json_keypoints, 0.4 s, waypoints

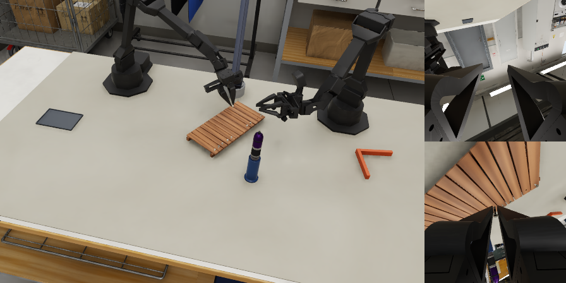R 205 21 91, 26 46 -85, -52 81 28, 6. L 333 134 196, 34 -94 1, 91 33 26, 36. Camera 1261 138 887, -72 -12 -69, -21 98 4
{"right": {"points": [173.4, -34.4, 192.5, 211.7, 10.4, 87.2, 198.2, 31.2, 94.3]}, "left": {"points": [292.4, 246.5, 195.1, 358.4, 142.8, 202.9, 308.0, 124.5, 188.6]}}

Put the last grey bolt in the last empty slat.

{"right": {"points": [163.1, 16.3, 183.0, 203.2, 68.2, 81.9, 187.7, 82.4, 85.3]}, "left": {"points": [292.4, 246.5, 195.1, 358.3, 142.7, 203.0, 307.9, 124.5, 188.7]}}
